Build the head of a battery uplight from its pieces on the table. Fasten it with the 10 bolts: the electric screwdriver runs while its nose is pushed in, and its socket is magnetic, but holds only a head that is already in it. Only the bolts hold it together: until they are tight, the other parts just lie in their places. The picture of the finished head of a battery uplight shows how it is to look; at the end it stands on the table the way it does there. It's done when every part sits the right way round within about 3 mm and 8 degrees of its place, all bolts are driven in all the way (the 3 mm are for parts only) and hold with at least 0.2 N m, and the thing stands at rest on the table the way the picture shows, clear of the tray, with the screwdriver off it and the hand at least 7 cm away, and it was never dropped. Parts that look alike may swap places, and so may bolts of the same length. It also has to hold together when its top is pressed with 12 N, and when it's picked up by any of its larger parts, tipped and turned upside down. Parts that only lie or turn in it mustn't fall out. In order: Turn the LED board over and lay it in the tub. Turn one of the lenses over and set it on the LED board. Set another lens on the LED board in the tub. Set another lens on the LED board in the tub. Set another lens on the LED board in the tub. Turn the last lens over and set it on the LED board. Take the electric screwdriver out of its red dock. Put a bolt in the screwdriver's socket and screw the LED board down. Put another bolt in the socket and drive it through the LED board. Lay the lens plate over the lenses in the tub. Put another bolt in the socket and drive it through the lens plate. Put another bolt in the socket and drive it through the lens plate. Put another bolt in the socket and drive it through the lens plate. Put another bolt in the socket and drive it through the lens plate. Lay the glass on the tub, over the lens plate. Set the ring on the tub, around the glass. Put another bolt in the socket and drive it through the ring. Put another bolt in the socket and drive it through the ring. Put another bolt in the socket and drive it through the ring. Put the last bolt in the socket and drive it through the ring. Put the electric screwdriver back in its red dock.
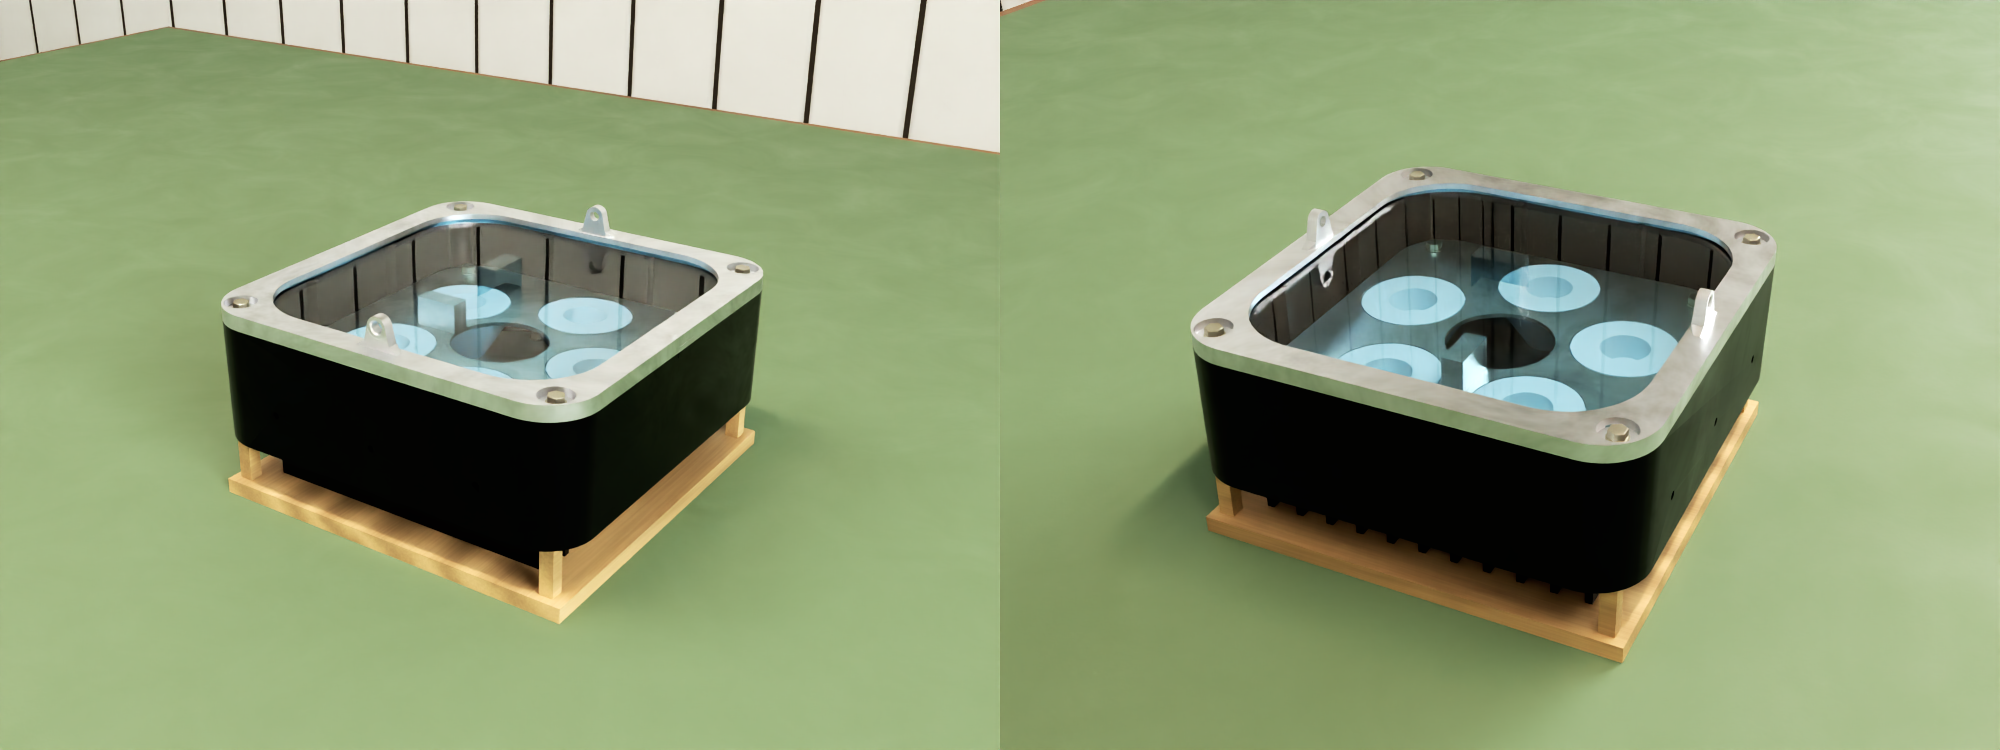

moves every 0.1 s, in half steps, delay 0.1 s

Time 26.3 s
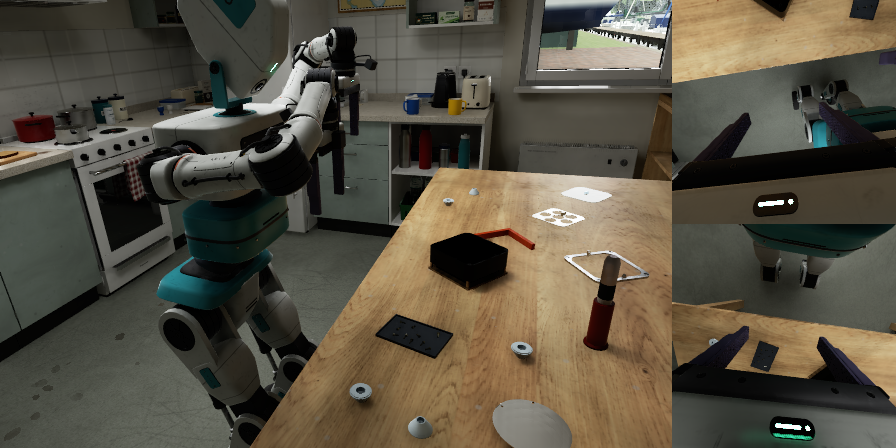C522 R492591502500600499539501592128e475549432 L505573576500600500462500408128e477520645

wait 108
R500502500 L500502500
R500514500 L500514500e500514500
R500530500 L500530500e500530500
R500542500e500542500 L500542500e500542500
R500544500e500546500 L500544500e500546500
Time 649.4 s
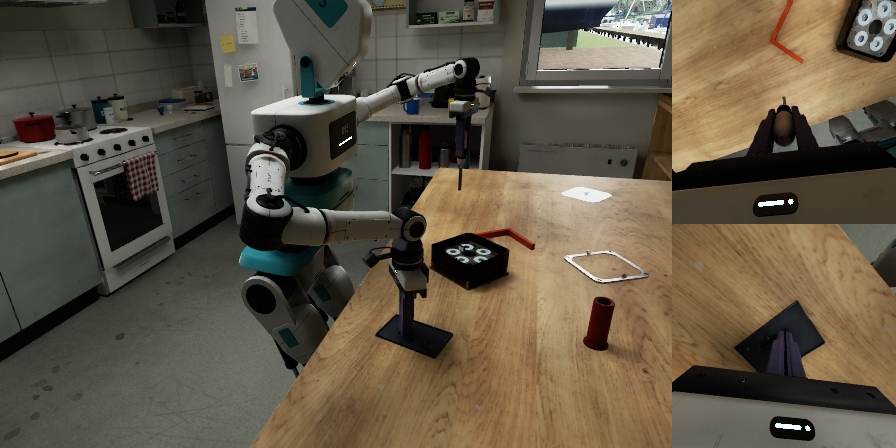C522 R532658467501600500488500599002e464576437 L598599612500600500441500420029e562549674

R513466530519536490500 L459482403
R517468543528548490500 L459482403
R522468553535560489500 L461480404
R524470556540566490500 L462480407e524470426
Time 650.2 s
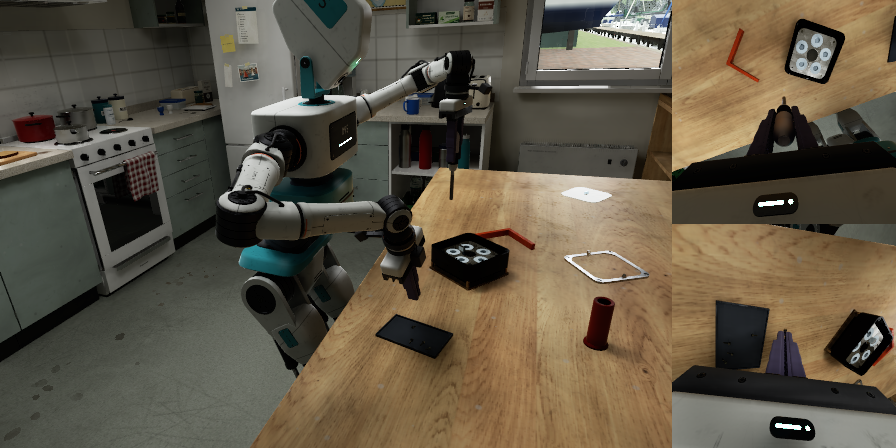C522 R541644487526589537559455567002e452574437 L580591570500600500441499419029e573537641

R528466554556556510500 L463484405
R528466554557552512500 L464484406
R526466557560550514500 L463484408
R524466556563546518500 L461484408e482480411
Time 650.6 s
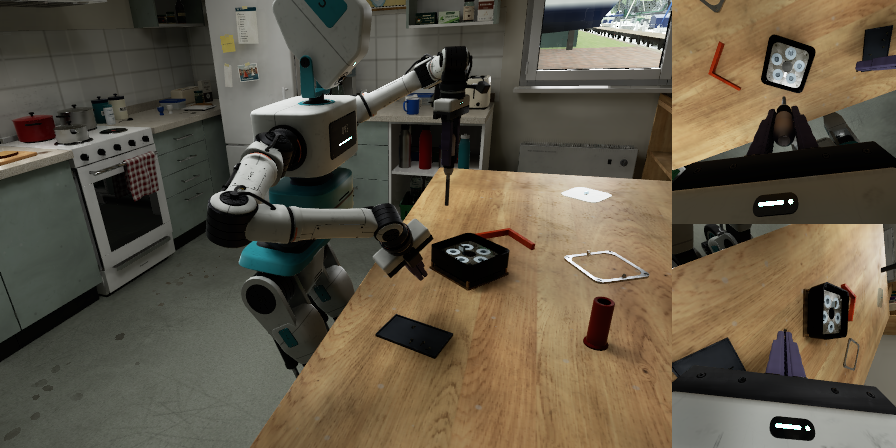C522 R547637498540571558581443514002e449575437 L572587549499600500441499419029e573533621

R523464554564542521500e502506501 L458482405
R524464552566536522500 L462482407
R524462552567532523500 L465486413
R522466548564528525500 L471492428
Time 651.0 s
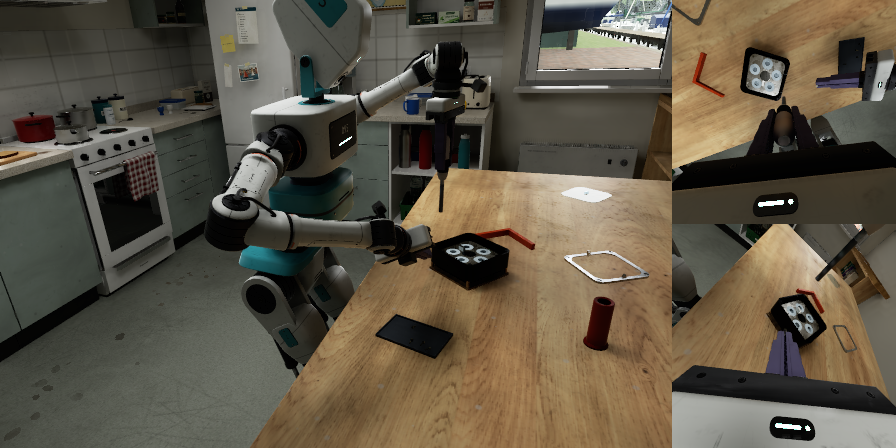C522 R552630510551546573586464463002e450578438 L564584528499600500441499420029e566529600

R518468542556522523500 L478496445
R514474533545514517500 L487500466
R508484523533508511500 L495504484
R503490511520506506500 L499504493
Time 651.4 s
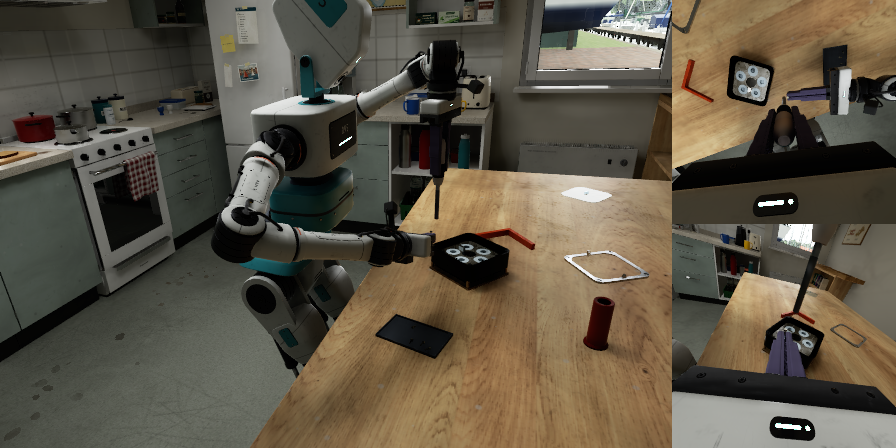C522 R556624518556525579582497443002e452584439 L559584518499600499441499420029e563530592

hold
R499498502
hold
hold
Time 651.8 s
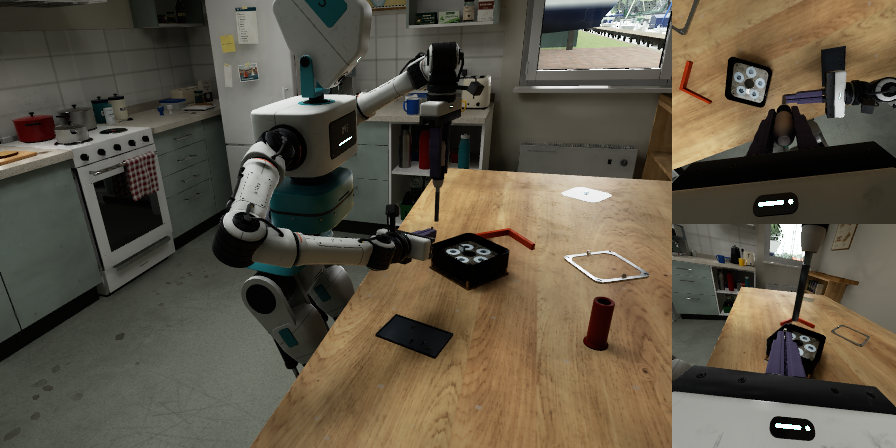C522 R556624519557521579581501441002e452585439 L559584517499600499441499420029e563530592

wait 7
L499500502
L495506504
L493516510
L492520511e507502513
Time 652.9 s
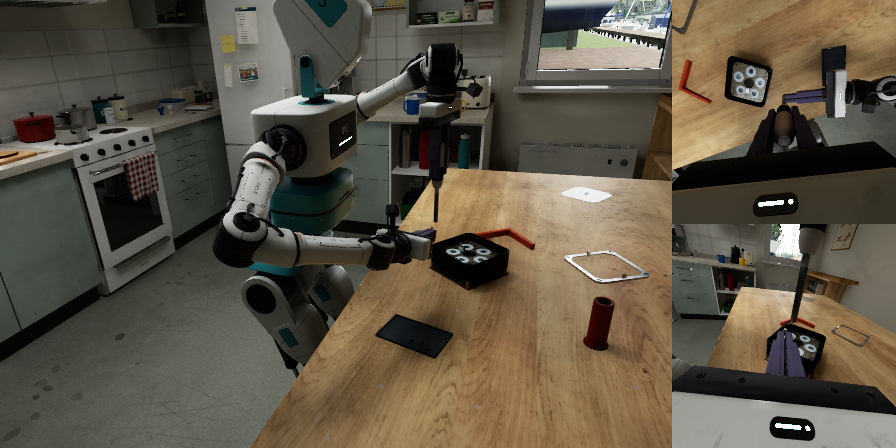C522 R556624519557521579581501441002e452585439 L558586518500600499441499420029e564531593

L492520511
R500500500 L493512505
L497508501
L500504500
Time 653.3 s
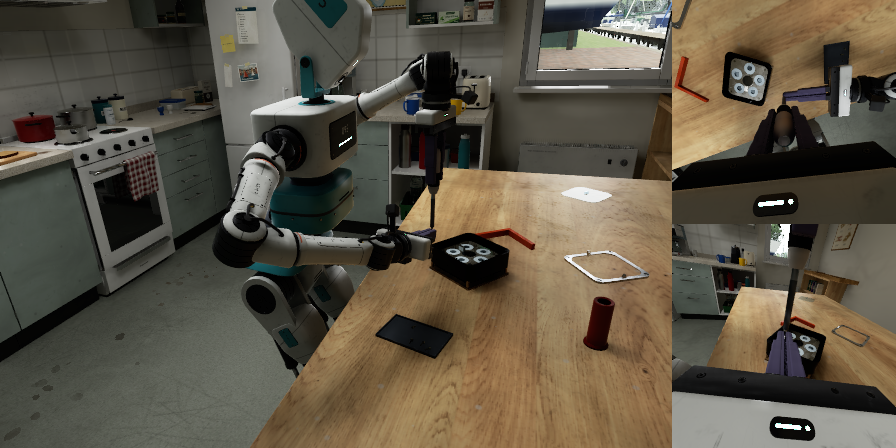C522 R556624519557521579581501441002e452585439 L557589520499600499441499419029e565531595

L500504500500504500500
L500502500500532500500
L500500500499564502500
L500500500499580502500e505512498
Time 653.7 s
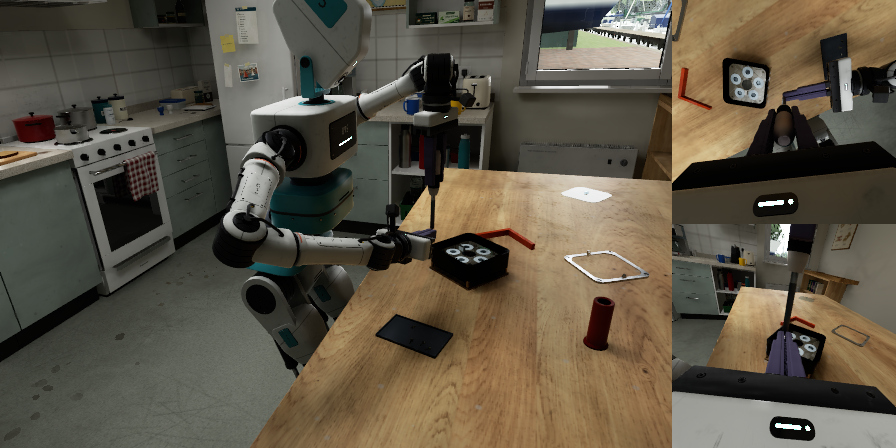C522 R556624519557522579581501441001e452585439 L557590520499600499423499437029e566534594

L500500500500582500500
L498500499500582500500
L499500497500582500500
L501500498500582500500e504510497
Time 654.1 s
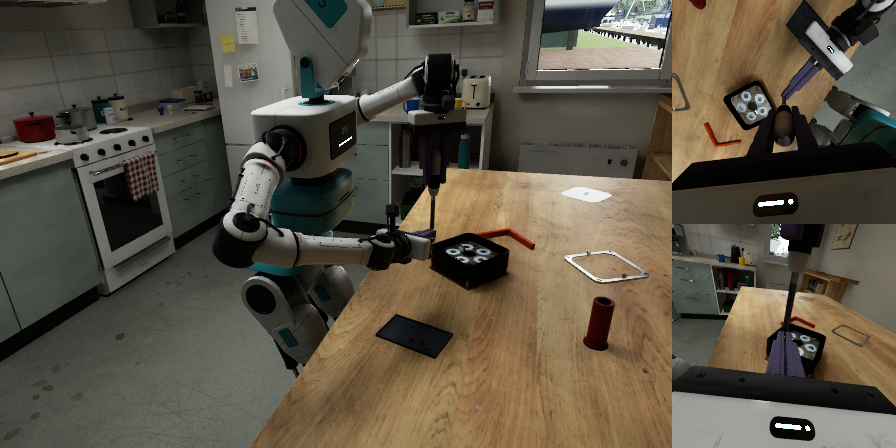C522 R556624519557522579581501441001e452585439 L557590519499600500400499494029e567537593

L500500500499578502500
L499504502500550500500
L500508500500518500500
R499498502505498496500 L500510500
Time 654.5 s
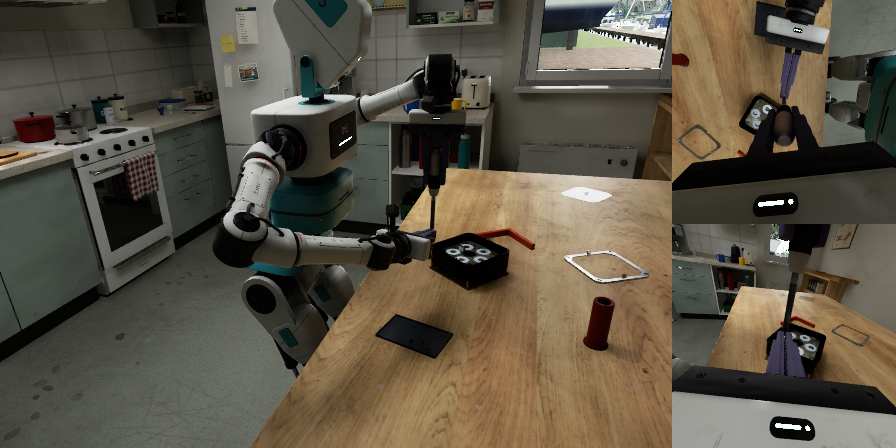C522 R556624518557522579581501441002e452585439 L556591519499600500405499532029e567538593

R501496503511498492500 L500512500500500500500
R501496503515500490500
R501494503515500490500
R501492503513500489500 L500504500
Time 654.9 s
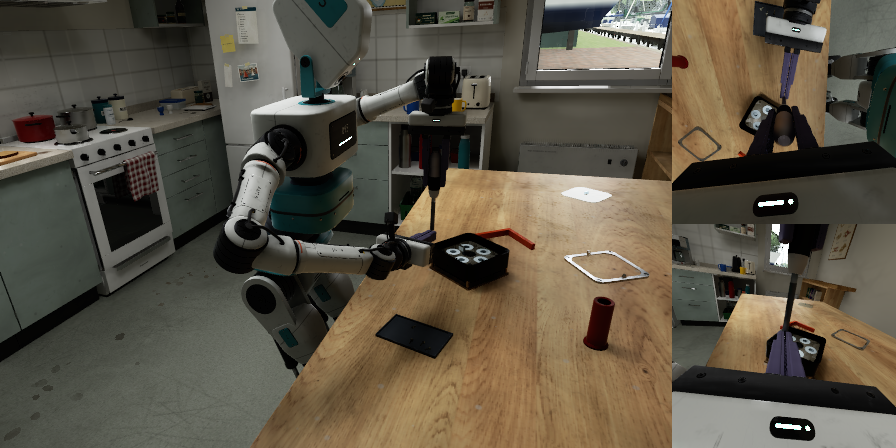C522 R556625519558512581581501442001e451590440 L556592519499600500405499532029e568539593

R502494501513500489500 L500500500
R500496500509500491500
R500496500
hold
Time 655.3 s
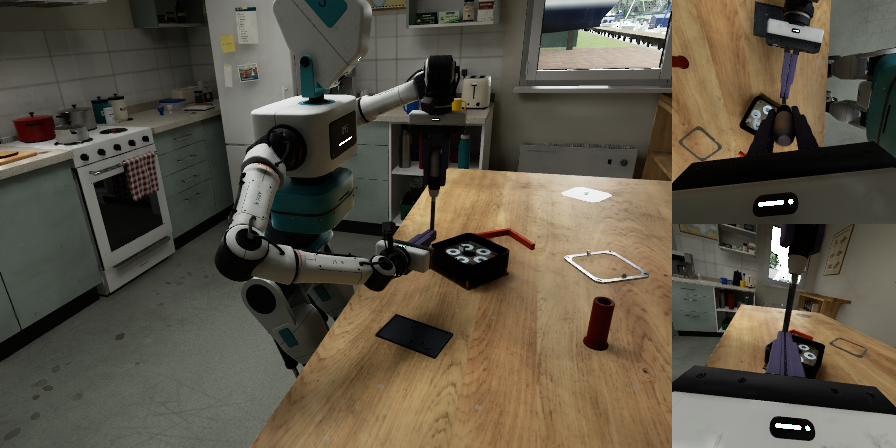C522 R557624519558504581581500441001e451593442 L556591519499600500405499532029e567539593

hold
hold
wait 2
R500498500502500501514
R500498500502500501511
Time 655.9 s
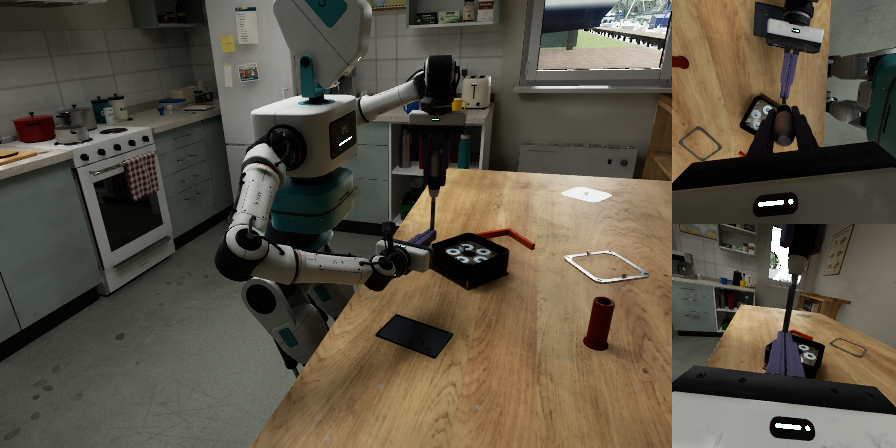C522 R557624519558504581581501442001e451593442 L556591519499600500405499532029e568539593

R500498500501500498500 L500502500
hold
hold
L500496500
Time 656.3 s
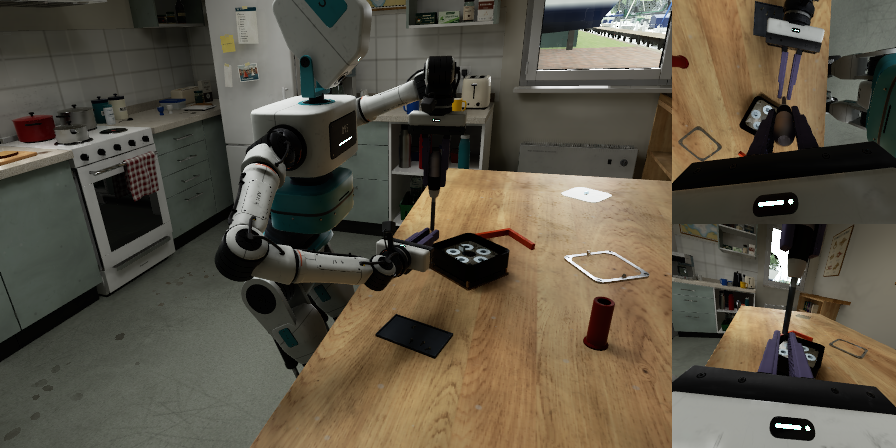C522 R557624519558504581581500442012e451594442 L556592519499600500405499532029e568539593

L499494502
L499488502
L500482500
L500476500
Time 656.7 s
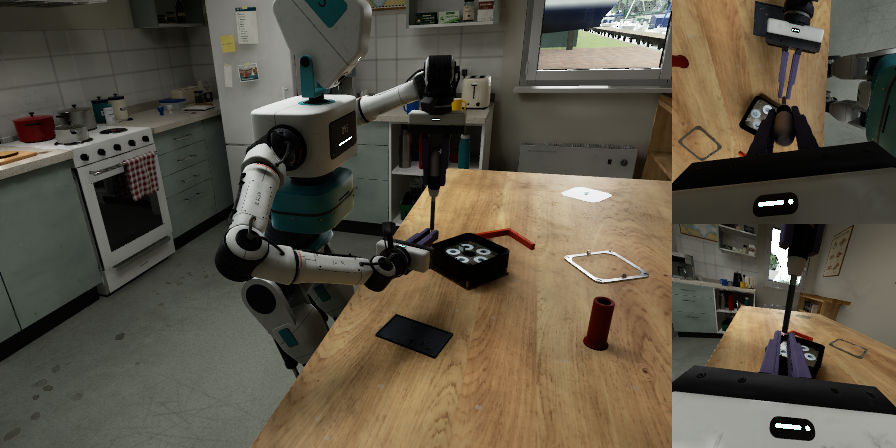C522 R557624519558504581581501442012e451594442 L556590519499600500405499532029e567538593

L500472500
L500472500
L498474499
L498480499
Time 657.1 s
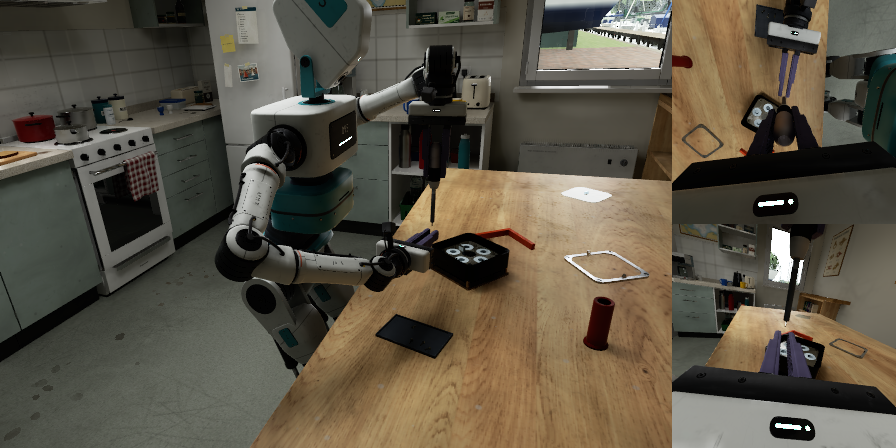C522 R557624519558504581581501442012e451594442 L556584519499600500405499532029e566535592

L500488500
L500492500
L500496500
hold
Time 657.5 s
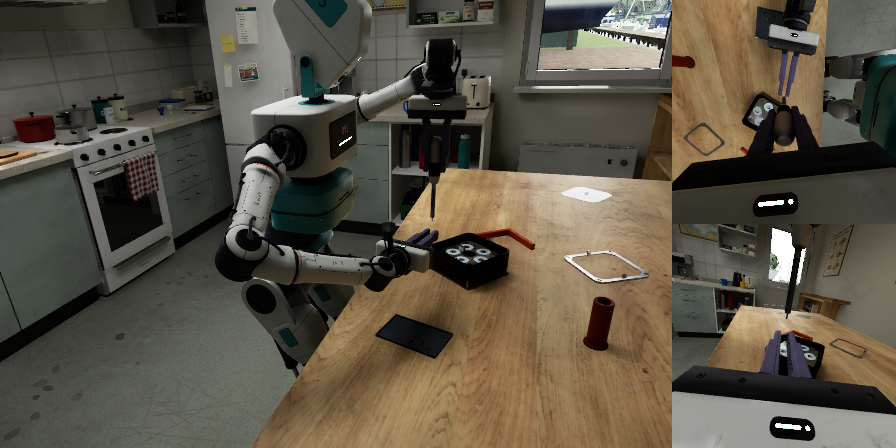C522 R557624519558504581581501442012e451594442 L556582519499600500405499532029e565535592

hold
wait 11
R497500496496500503500 L504500505500496500500
R496502486493500505500 L512506511500490500500
R491504470485500510500 L526514523500480500500e514502528
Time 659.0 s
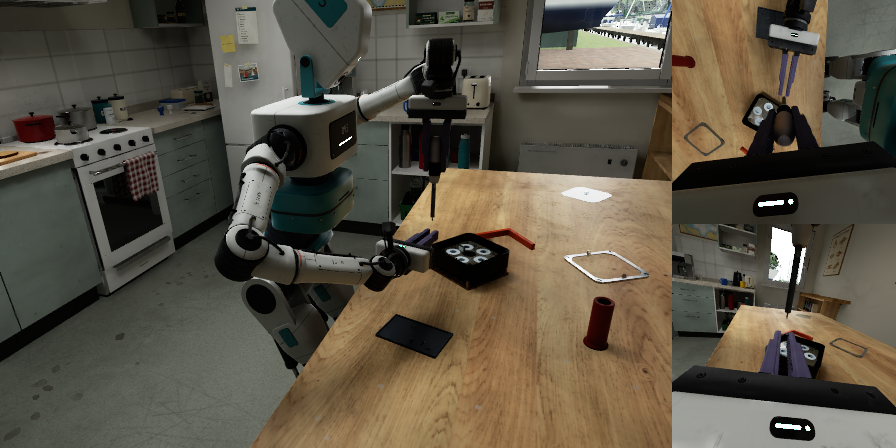C522 R556624518558506581581501442012e450592441 L557583520499600500405499530029e566535593

R485506451476500519500 L541522538500468500500
R481504435466498525500 L552528551500456500500
R476504419459498530500 L560534557500446500500
R472506408455500533500 L567536561502440501500e524512565
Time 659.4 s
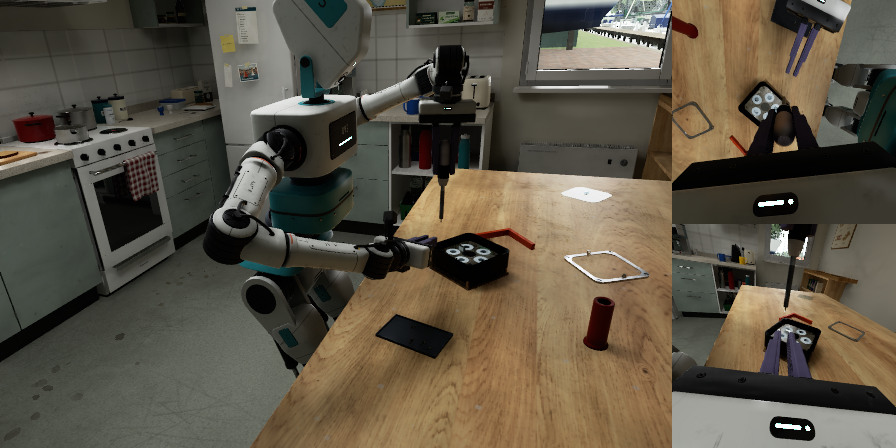C522 R553625506555531578581501442012e446577438 L567588529499600499400499502029e572538605

R470506404454500534500 L571538563502438501500
R467508405453500536500 L570540565501440498500
R467508405453500536500 L566544563501440498500
R465506404453500536500 L559544559502440501500
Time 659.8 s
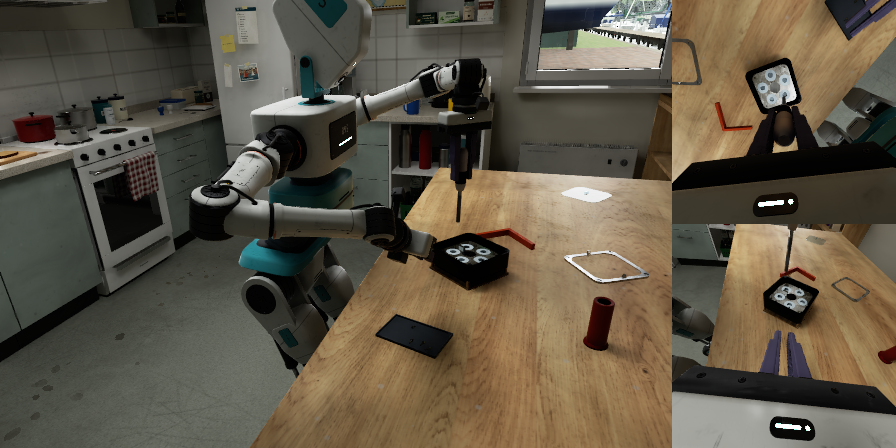C522 R546625485542568560581501441012e443570438 L583597543500600499410499457029e576542619

R463504400451500535500 L550548550500444500500e508518548
R462502398451500535500 L538550539501452498500
R461498399453500536500 L523546524501464498500
R464496406456500535500e546492495 L510536510500476500500
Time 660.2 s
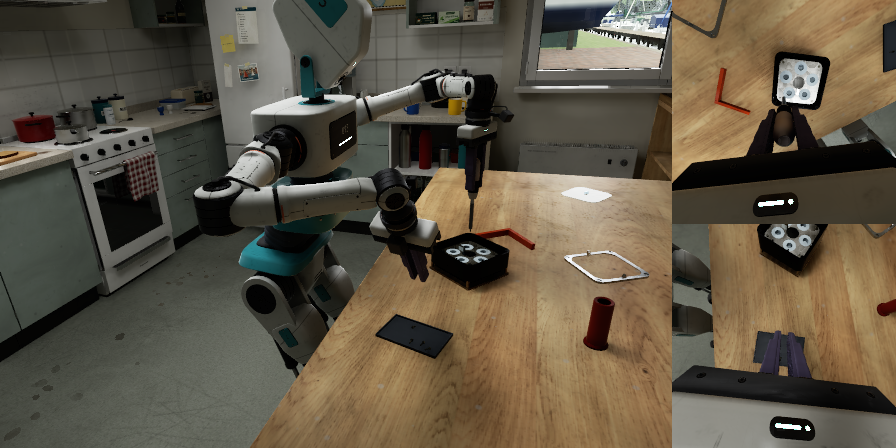C522 R538625463522593530580501440012e449569437 L593608553500600499434500425029e578547628

R469496418461498531500 L503522504500488500500
R475498437469498524500 L499510502
R483500457480498516500 L499504502
R491500475487498511500
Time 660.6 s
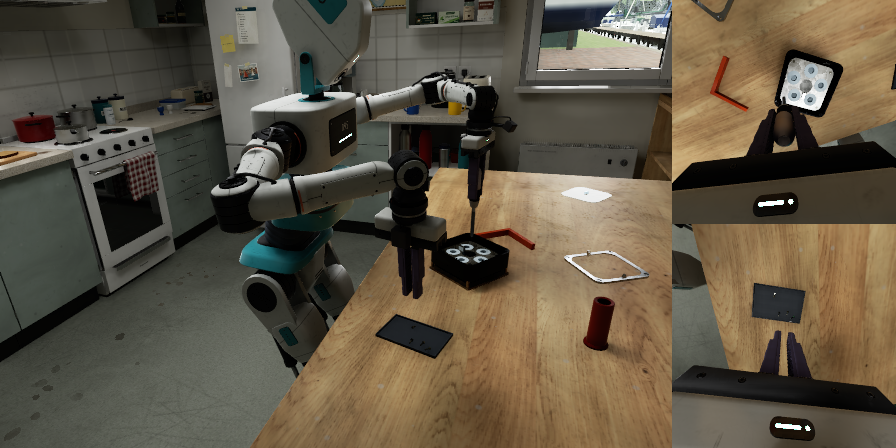C522 R532624447502600504580501440012e456568436 L594613554500600499440499420029e578547628

R496500491
hold
R500500500 L500498500
hold
hold
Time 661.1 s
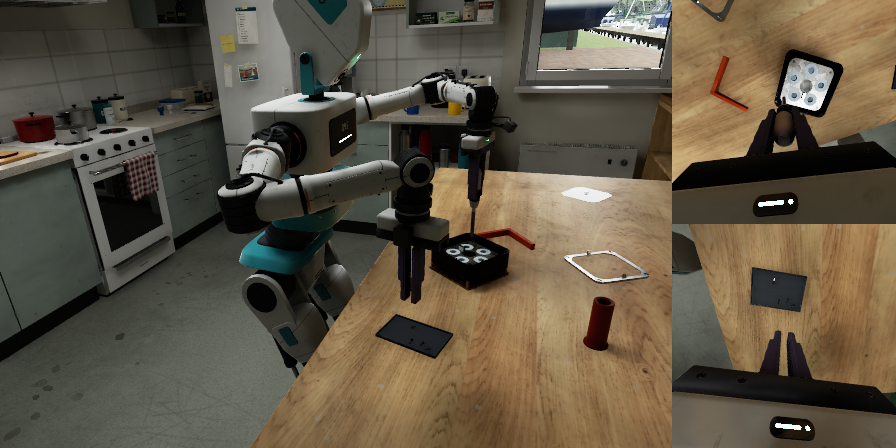C522 R532624445499600500580501440012e457568436 L594613554500600499440499420029e578547628

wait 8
L499500502
L494504506
L492508511
L495510509
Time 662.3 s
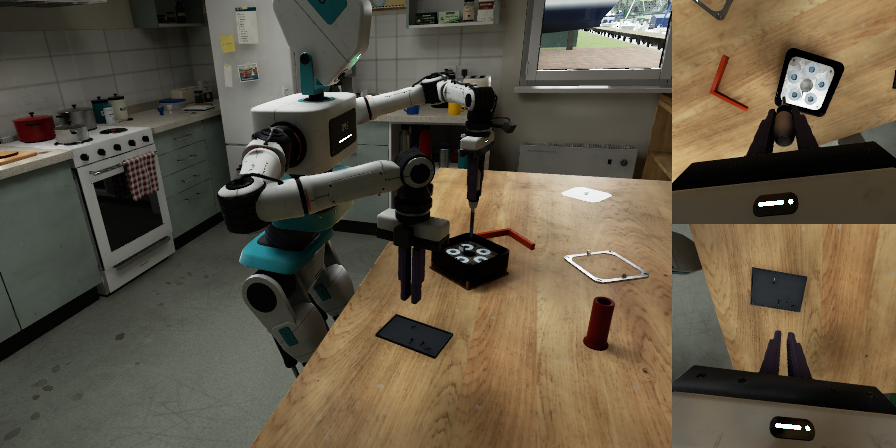C522 R532624445499600501580501440012e457568436 L593614555500600499440500420029e579548630

L498510504
L500508500
L500508500
L498508499
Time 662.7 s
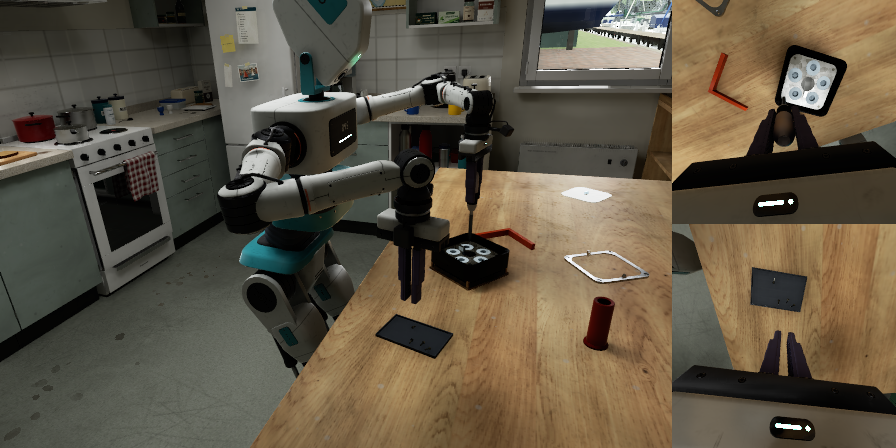C522 R531624445499600501580501440012e457568436 L593616556500600499440499420029e579549630

L498512499
L500514500
L499514502
hold
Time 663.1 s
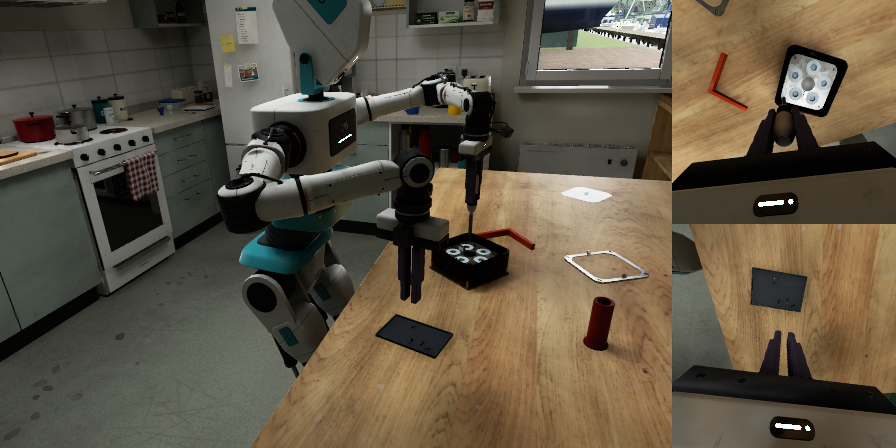C522 R531624445499600501580501440012e457568436 L592618556500600500440500420029e579549630

L500508500
hold
L501506498
hold
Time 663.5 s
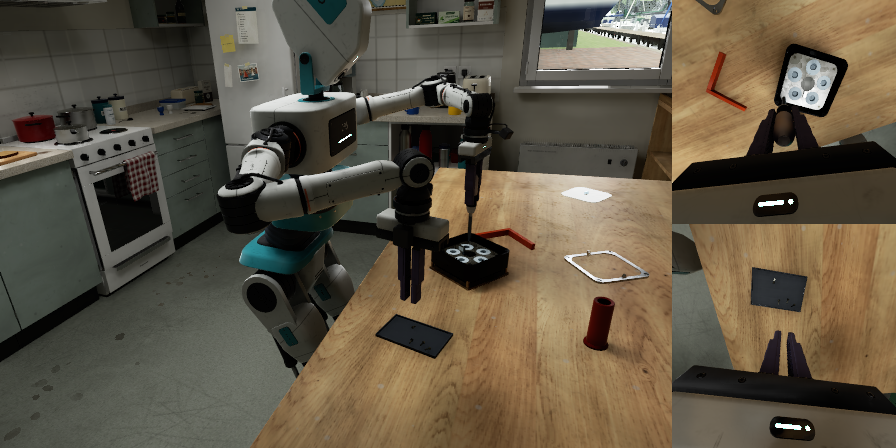C522 R531624445499600501580501440012e457568436 L592618555500600499440499420029e579549630

L502506501
hold
L501506503
hold
